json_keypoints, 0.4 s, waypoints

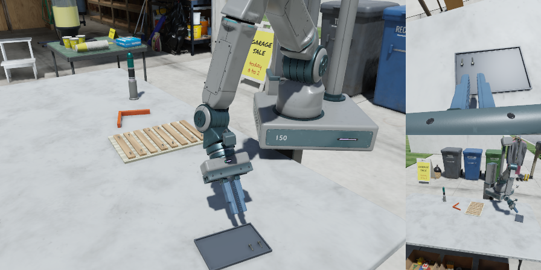R 483 -210 68, 62 30 -72, 43 -90 -1, 11. Base. Camera 1093 -254 556, -89 -5 -44, -6 100 0
{"arm": {"points": [409.2, -246.0, 154.9, 476.9, -195.8, 68.1, 490.0, -223.7, 67.7]}, "base": [0.0, 0.0, 0.000]}

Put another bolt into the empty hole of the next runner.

{"arm": {"points": [447.4, -223.6, 112.8, 526.1, -169.6, 38.4, 539.1, -197.5, 38.3]}}
